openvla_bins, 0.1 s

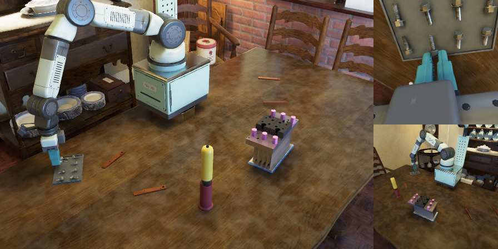R -466 127 1338, 0 83 55, 22 54 -81, 10. Camera 877, 0 -84 -55

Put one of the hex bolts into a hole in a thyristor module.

138 121 119 131 125 129 0
